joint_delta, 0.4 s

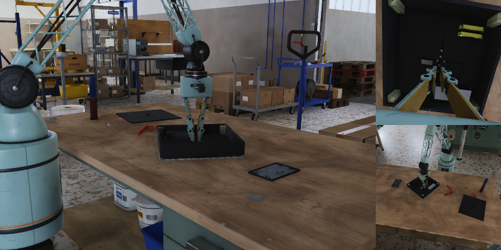R joints 19 34 119 0 26 104, 647 -210 43, 0 0 -100, -85 53 0, 12. Torso joints 5. Base. Camera -323 -1336 419, 62 75 -22, 77 -64 0

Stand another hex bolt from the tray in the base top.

R500498500500501500500 B500500500
